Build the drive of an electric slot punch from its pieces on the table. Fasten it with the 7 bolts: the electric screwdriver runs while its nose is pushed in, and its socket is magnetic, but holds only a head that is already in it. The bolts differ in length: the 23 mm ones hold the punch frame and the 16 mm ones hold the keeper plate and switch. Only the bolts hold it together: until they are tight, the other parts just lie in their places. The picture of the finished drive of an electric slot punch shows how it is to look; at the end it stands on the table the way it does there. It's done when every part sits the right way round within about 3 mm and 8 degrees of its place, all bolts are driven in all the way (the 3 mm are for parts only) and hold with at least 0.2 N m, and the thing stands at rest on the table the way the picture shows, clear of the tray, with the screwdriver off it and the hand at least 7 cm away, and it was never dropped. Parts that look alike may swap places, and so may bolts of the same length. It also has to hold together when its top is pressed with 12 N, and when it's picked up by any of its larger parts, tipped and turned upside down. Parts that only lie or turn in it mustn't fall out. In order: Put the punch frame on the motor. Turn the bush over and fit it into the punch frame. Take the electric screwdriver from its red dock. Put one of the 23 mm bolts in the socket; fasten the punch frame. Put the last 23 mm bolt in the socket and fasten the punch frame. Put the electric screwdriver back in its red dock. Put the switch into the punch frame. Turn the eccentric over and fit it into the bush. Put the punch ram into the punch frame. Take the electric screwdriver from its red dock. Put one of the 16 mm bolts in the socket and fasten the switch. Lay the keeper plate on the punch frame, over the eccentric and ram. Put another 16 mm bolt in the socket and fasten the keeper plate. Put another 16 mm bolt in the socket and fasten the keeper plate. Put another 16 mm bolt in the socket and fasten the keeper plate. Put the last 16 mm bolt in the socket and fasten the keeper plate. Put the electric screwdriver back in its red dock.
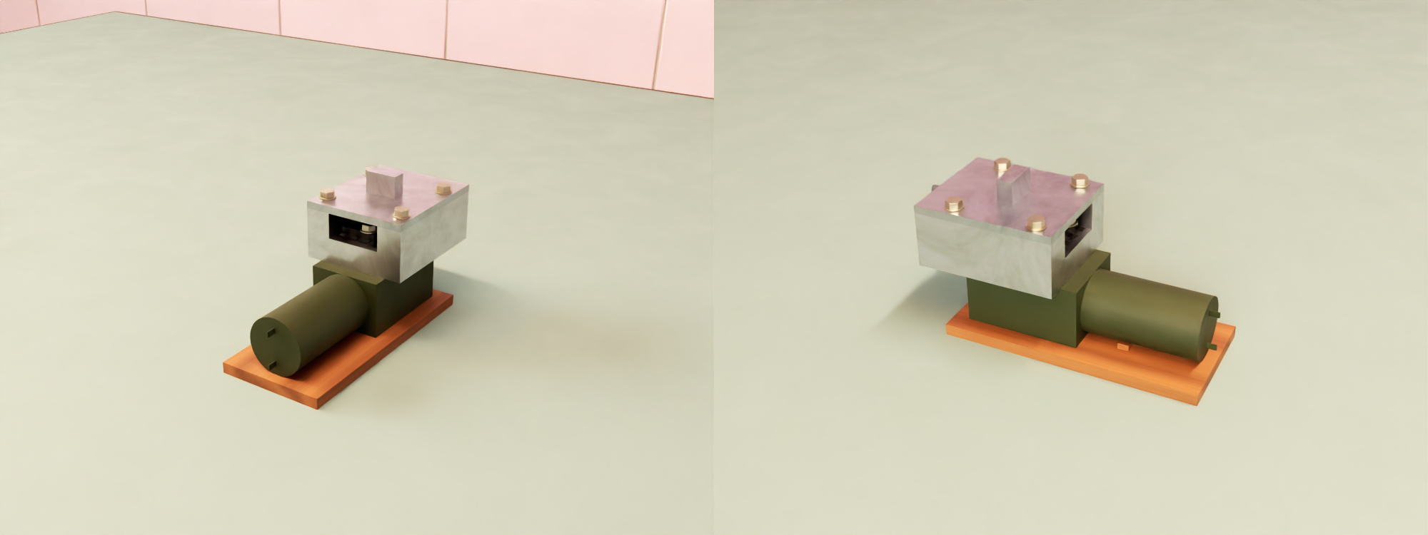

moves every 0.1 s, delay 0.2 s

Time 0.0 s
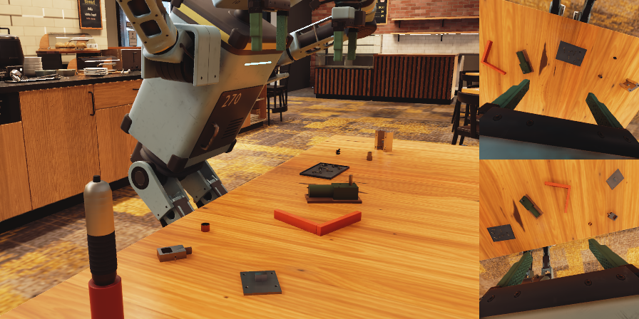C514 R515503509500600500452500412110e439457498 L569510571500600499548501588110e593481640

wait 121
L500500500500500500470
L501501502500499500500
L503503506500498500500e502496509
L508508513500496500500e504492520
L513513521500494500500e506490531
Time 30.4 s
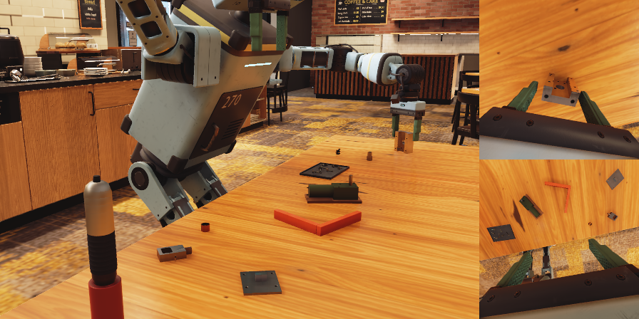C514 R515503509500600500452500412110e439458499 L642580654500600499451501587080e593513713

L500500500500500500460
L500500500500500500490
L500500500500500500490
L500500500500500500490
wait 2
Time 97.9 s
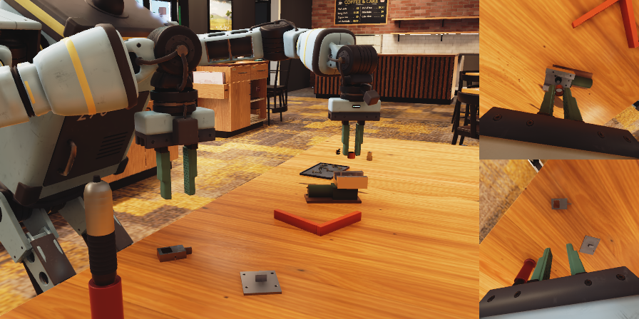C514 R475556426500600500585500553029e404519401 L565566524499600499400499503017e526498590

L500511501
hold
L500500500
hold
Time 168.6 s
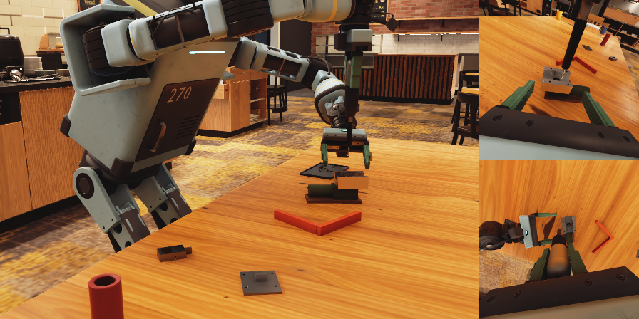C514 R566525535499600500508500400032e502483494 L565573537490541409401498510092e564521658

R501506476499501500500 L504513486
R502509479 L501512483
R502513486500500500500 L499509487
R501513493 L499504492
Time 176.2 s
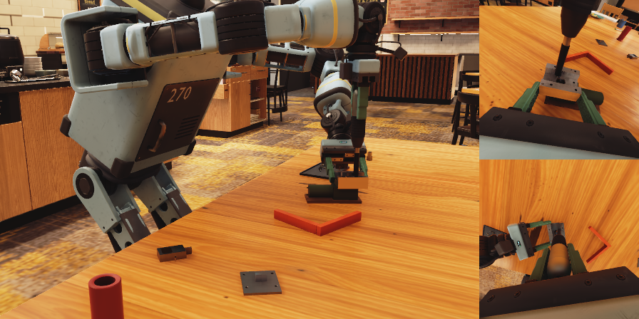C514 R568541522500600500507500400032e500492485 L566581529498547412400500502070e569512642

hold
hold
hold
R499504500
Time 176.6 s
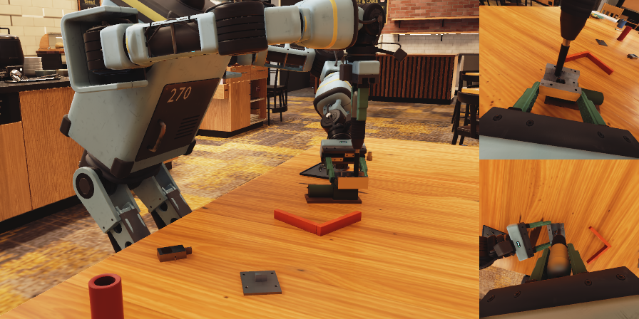C514 R567542522500600499507499400032e500492485 L566581529498547412400500502070e569512642

R499505500
hold
hold
hold
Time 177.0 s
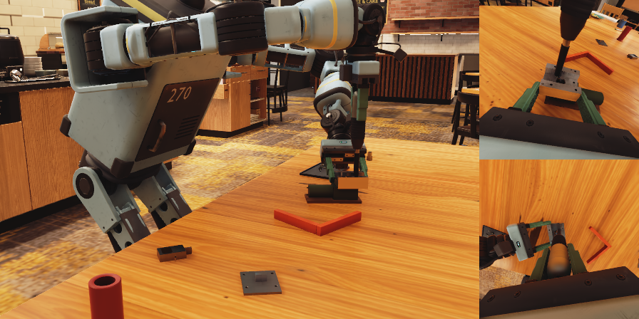C514 R567542522500600499507499400032e500492485 L566581529498547412400500502070e569512642

R500505500
hold
hold
hold
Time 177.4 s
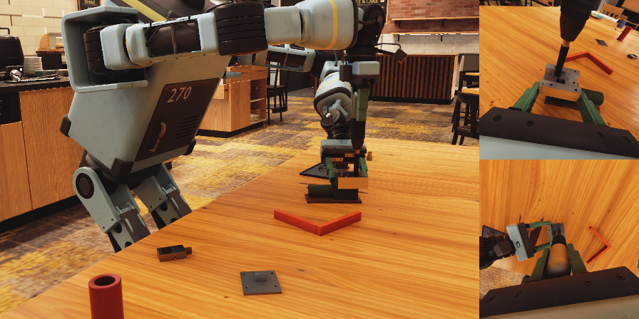C514 R568542522500600499507499400032e500493485 L565581529498547412400500502070e569512642

hold
R499505500
hold
hold
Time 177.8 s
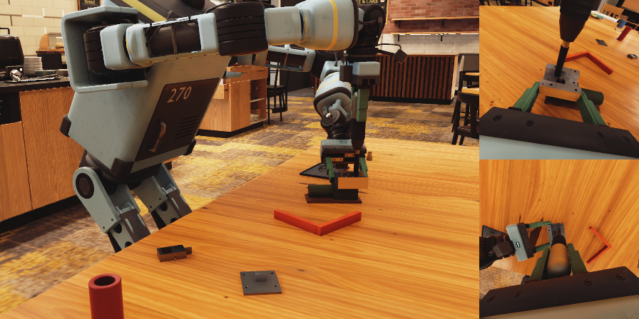C514 R568542522500600499507499400032e500493485 L565581529498547412400500502070e569512642

hold
hold
R499505500
hold
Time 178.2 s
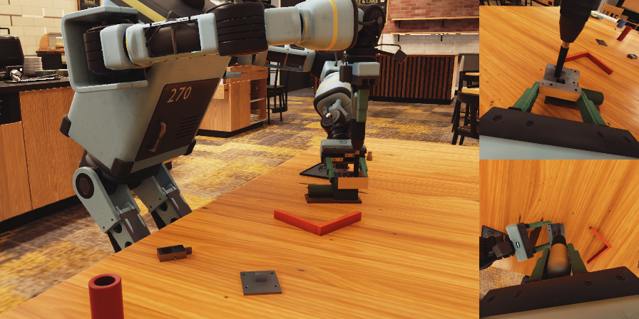C514 R567542522500600499507499400032e500493485 L565581529498547412400500502070e569512642

hold
hold
R500505499
hold
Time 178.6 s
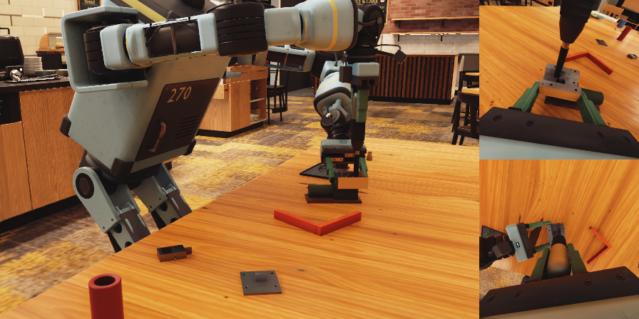C514 R567543522500600499507499400032e500493485 L565581529498547412400500502070e569512642

R499505500
hold
hold
hold
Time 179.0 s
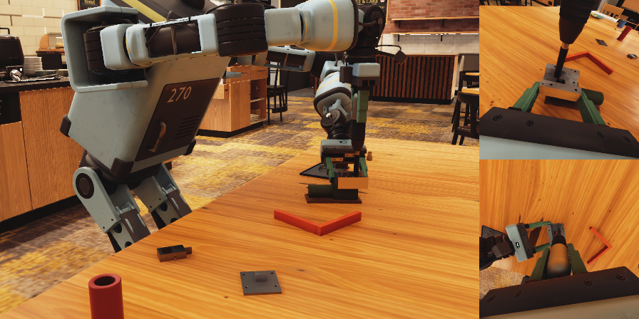C514 R567543522500600499507499400032e500493485 L565581529498547412400500502070e569512642

R500505500
hold
R499505500
hold
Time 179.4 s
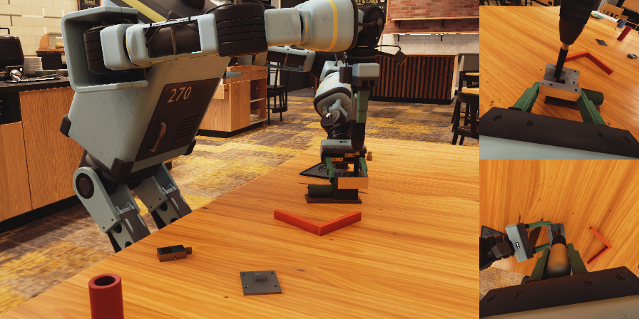C514 R568543522500600499507499400032e500493485 L565581529498547412400500502070e569512642

hold
hold
R500505500
hold
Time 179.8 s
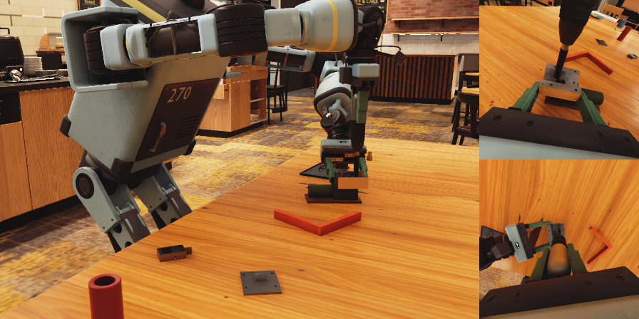C514 R567543522500600499507499400032e500493485 L565581529498547412400500502070e569512642

R499505500
R499505500
hold
hold
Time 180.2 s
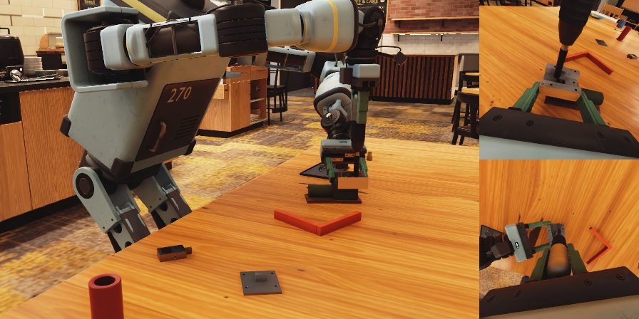C514 R568543522500600499508499400032e500493485 L565581529498547412400500502070e569513642

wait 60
R499503499
R499501499
R499498500
R499492500
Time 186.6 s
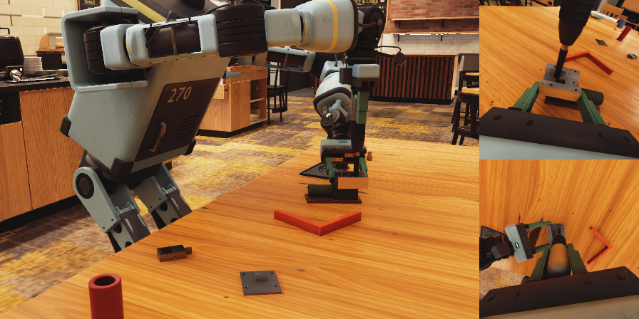C514 R568543522500600499507499400032e500493485 L565581529498547412400500502070e569512642

R499486501 L500499500500500500520
R499477501
R499474501 L500499502
R500472506 L500496508
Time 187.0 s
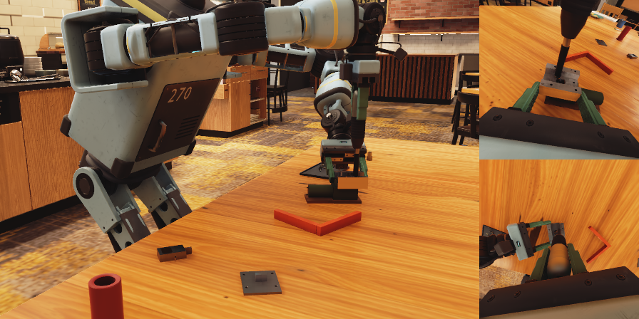C514 R567539522499600499507499400032e500491486 L566580529498547412400500502084e569512642

R499471515 L500492515
R497470525 L501486524502502498500
R496469531e504480521 L501480531504506497460
R496473529 L502476532507514495460
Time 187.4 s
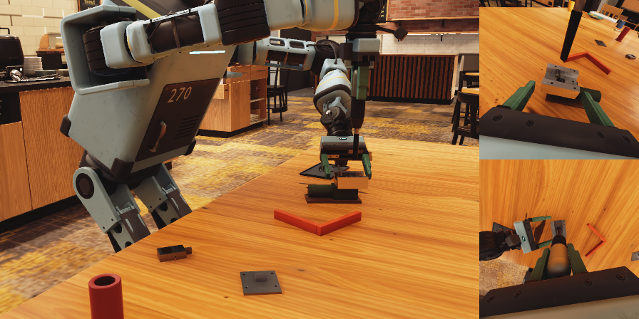C514 R567527527499600499507500400032e501484491 L566578533498547412400500502090e568508648

R498479524 L504475530510523492460
R499487517 L506477529511528491460e495494520
R500491509e500495508 L507476531509531492465
R499495504 L506473533507534493500
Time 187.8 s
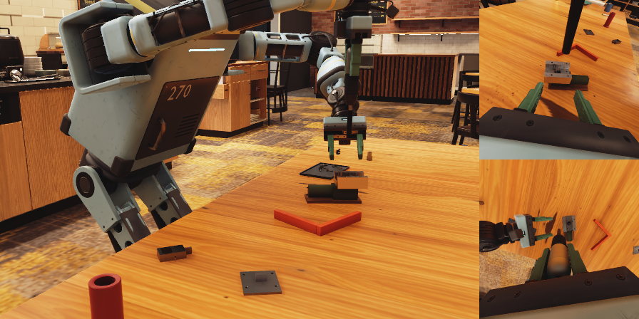C514 R566517538499600499507499400032e503479497 L567568545485556418403507522053e566503659

L506467534504537495500
R500501501 L505468536501540499500
L507467536497540502500
L506471535494538503500
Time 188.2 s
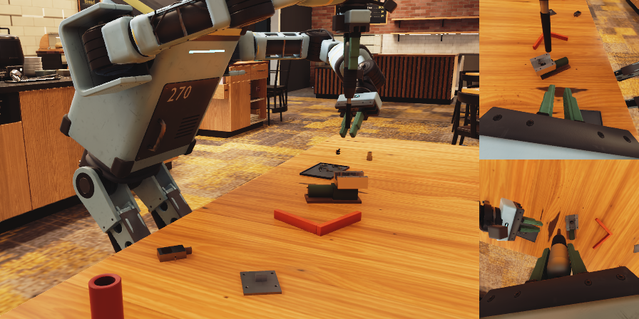C514 R565515541500600499507499400032e503478500 L570555562452567443432513572018e565500661

L503483532492535500500e505498483
L498499528492531493500
L493517522493526481500
L491531519493522471500
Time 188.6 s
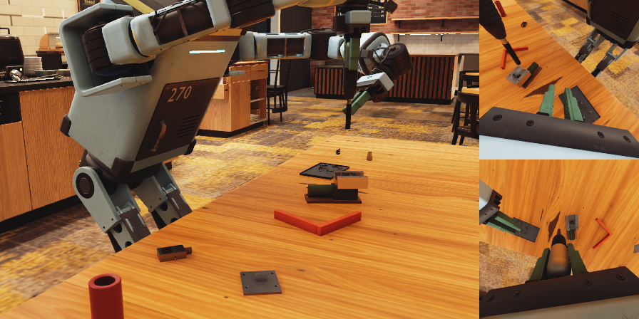C514 R566514541500600499507499400032e503478500 L572545575429563468474519595018e567500656

L491537517494522467500
L492538516497523467500e493496520
Re499499499 L493538515499523469500
L492537516501523471500e495501511
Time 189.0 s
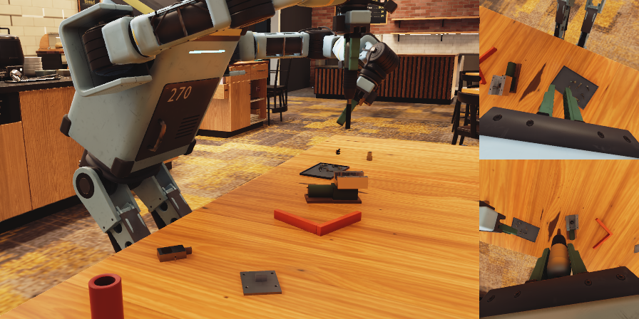C514 R566514541500600499507499400032e503478500 L569557584449585483519530594018e564499663

L493532514503522474500
L492531514505518480500
L497515507503511487500
L497509504502506493500
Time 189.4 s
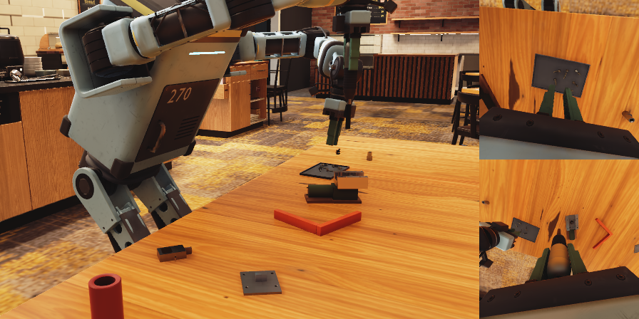C514 R566515541499600499507499400032e503479500 L565574591487599496560512579018e563499668

hold
hold
hold
hold
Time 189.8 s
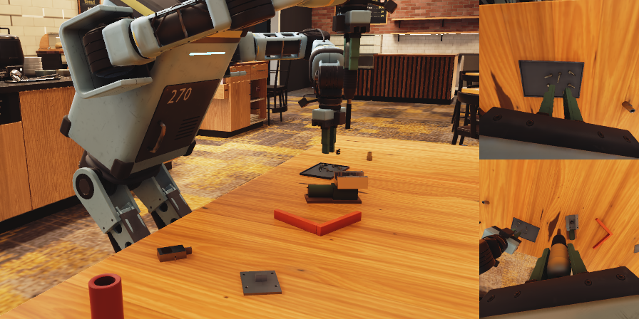C514 R566514541500600499507499400032e503478500 L564578593500600499570500572018e563500668

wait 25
L500501500500500500491
L499503501
L499507501
L498514501
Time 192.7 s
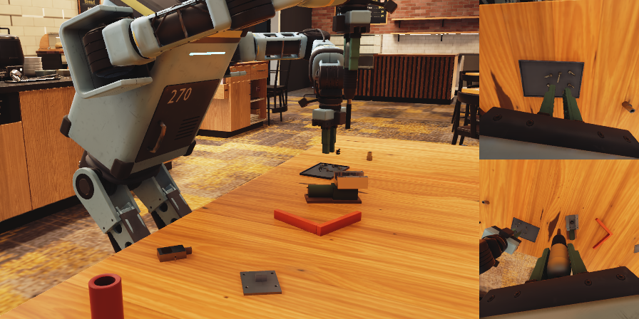C514 R566514541500600499507499400032e503478500 L564578593500600499569501572007e563500668

L497519501
L496521502
L497520502
L498516500
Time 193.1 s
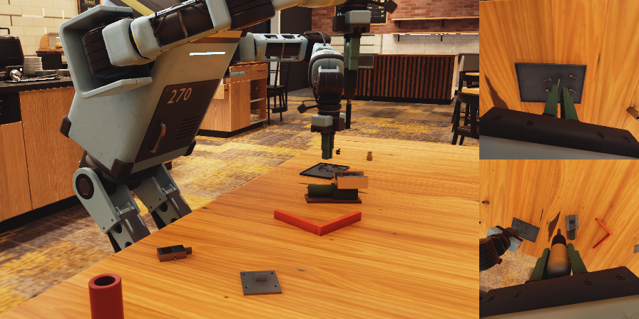C514 R566514541500600499507499400032e503478500 L563584594500600499569501572007e563503667

L499510499
L500505500
hold
hold
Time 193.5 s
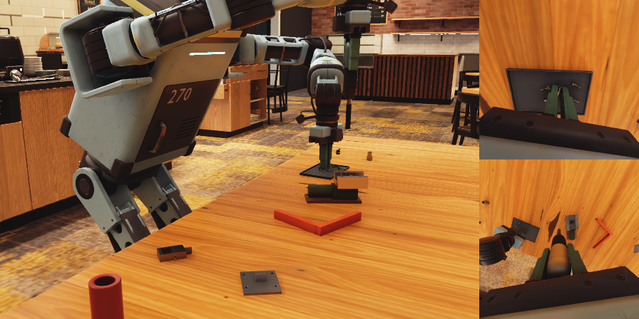C514 R566514541500600499507499400032e503478500 L563591594500600500569500572007e563506666

L500502500500500500493
hold
hold
hold
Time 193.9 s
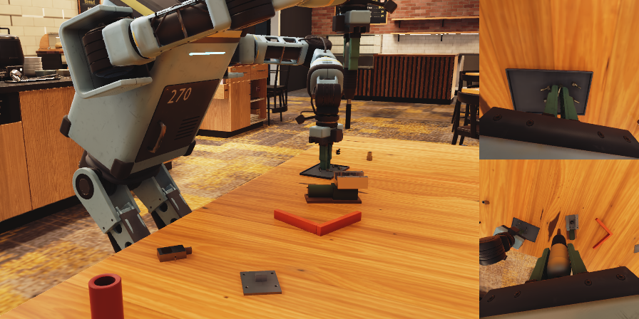C514 R566514541500600499507499400032e503478500 L563591594500600500569500572003e563506666

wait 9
L500500500
L500497500e500495500
L500489500
L499482499499499500500
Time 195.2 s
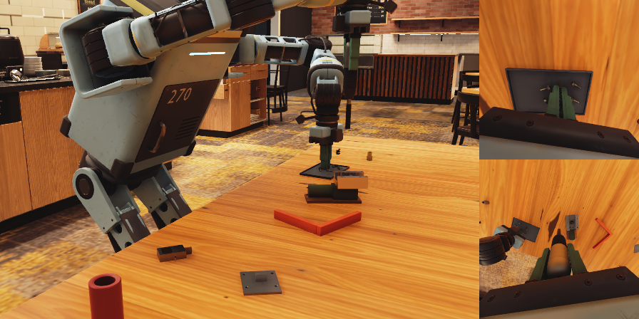C514 R566514541500600499507499400032e503478500 L563590594500600499569501572003e563506666

L499481494496493501500
L501482488492486501500
L502487481486478502500
L502491475482472504500
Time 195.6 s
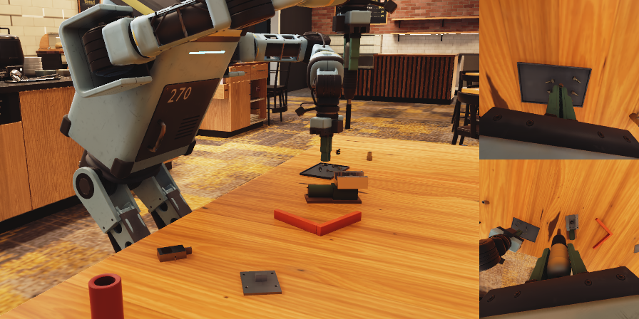C514 R566515541500600499507499400032e503478500 L563582591500600493561506579003e562503668

L502493472480470507500
L502493471479469510500e495506510
L503491472480470512500
L502490473480471514500
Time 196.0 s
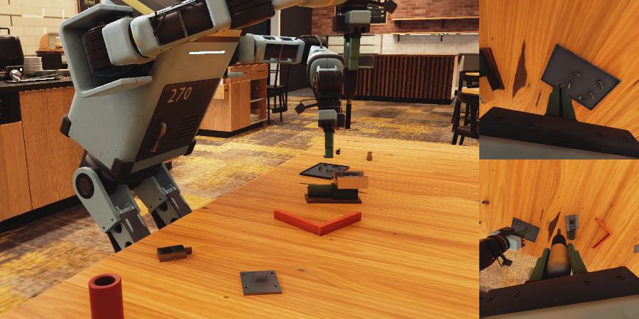C514 R566514541500600499507499400032e503478500 L563579580499594465519535592003e560506673

L502490473479472517500
L502491474479473519500
L502491474480475521500
L501490473480476522500
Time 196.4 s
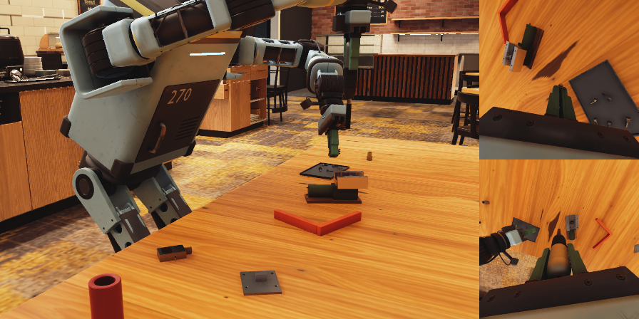C514 R566514541500600499507499400032e503478500 L564574568497578437469559575003e558510676

L501490473480478524500e499512497
L501490474480480526500
L502490474480482527500
L502491475480485528500
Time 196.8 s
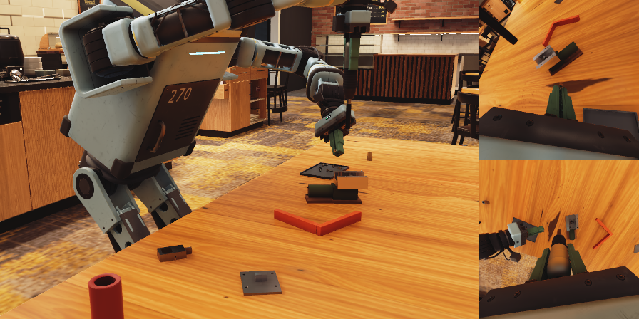C514 R566514541500600499507499400032e503478500 L565569556497555417427556539003e558516675

L502491479483489524500
L502493484487492520500
L501494485488494518500e488536496
L501494484488494519500
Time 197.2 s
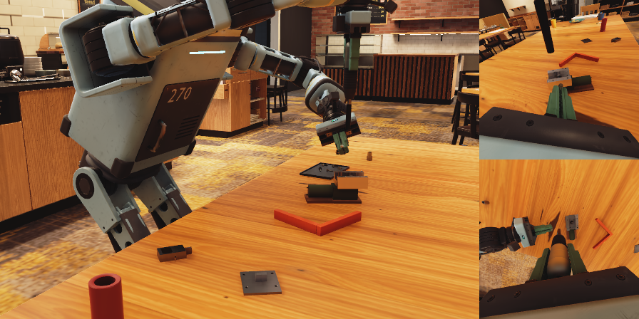C514 R566514541500600499507499400032e503478500 L566566546497532405405530513003e556528672

L501493483487495520500
L500495488489497516500
L500497494494498510500
L500498497497499504500
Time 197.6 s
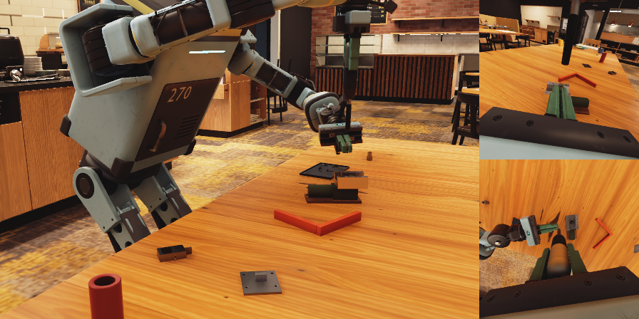C514 R566515541500600499507499400032e503478500 L566563540497514401400504503003e549545669

hold
hold
hold
hold
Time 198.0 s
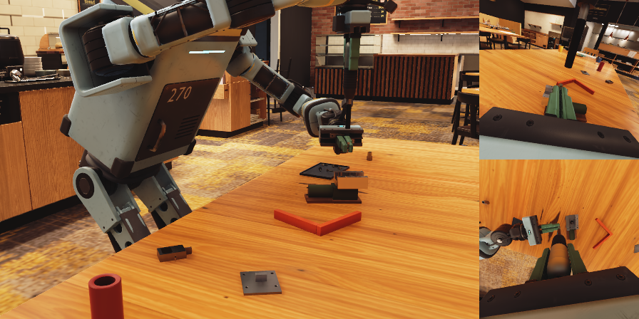C514 R566514541500600499507499400032e503478500 L566563539498511401400500503003e547547668

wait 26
R500500500
R500503500
R500508499
R499512499
R500515500
R501516501500499500500
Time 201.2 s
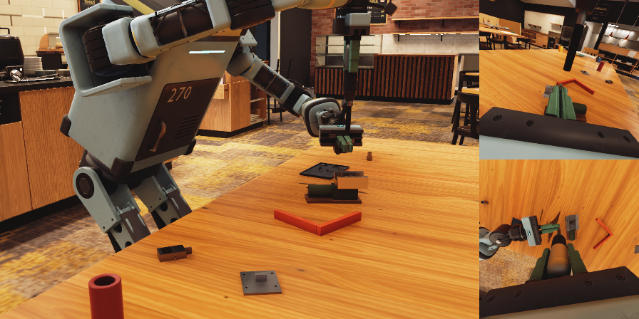C514 R566517540500600499507499400032e503480499 L566563539497511401400500503003e547547668

R502511501500493500500
R501505500500486500500 L500499500
R499501500500478500500e499499499
R497500500500472500500
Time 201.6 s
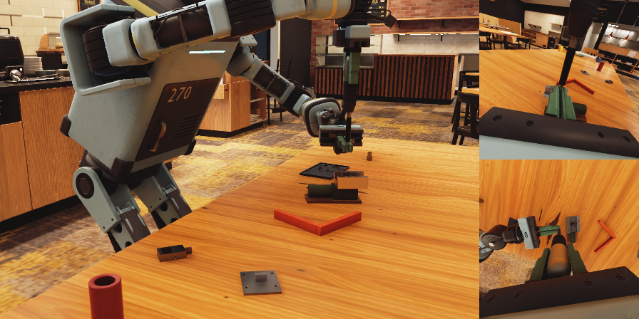C514 R566523540500600499515499401032e504483498 L566563539498511401400500503003e548547668

R497500500500469500500
R499499499500468501500
R500500499500467501500
R500500500500466501500e500500501
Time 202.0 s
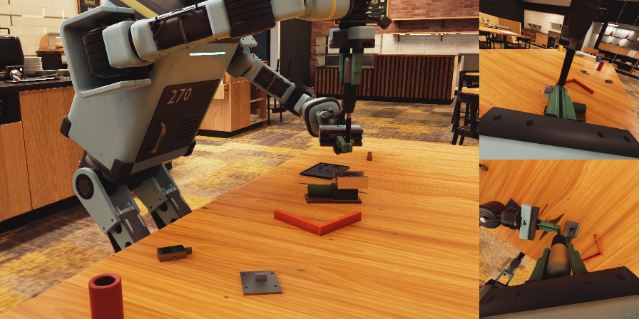C514 R566523540501600499550499413032e503483497 L566563539497512401400500503003e548547668

R500500501500469501500
R499499502500474501500
R499500501500486501500
R499500500501501501500
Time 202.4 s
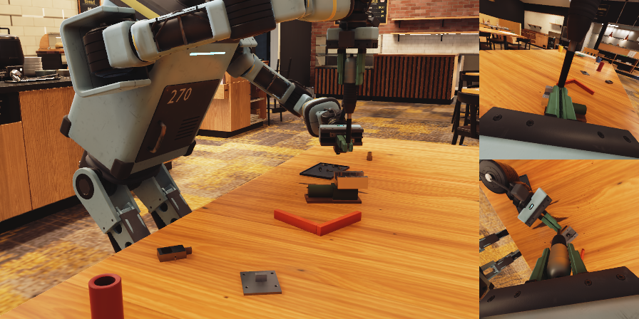C514 R566523540501600499587499452032e504484497 L566563539497511401400500503003e548547668

R499500499501519501500
R499499499500534500500e499497499
R499499500500544501500
R499499500500547501500
